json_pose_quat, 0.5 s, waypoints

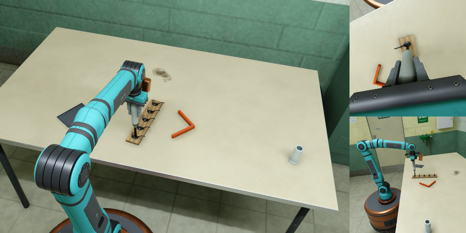R 468 170 165, 0 0 -100, -29 96 0, 30. Base. Camera -300 -555 1199, 59 39 -71, 60 -80 5
{"arm": {"position": [0.468, 0.170, 0.165], "rotation": [0.001, -0.148, 0.989, -0.001], "gripper": 0.030}, "base": [0.000, 0.000, 0.000]}

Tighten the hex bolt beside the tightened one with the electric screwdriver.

{"arm": {"position": [0.485, 0.175, 0.168], "rotation": [-0.053, -0.148, 0.988, -0.009], "gripper": 0.001}}
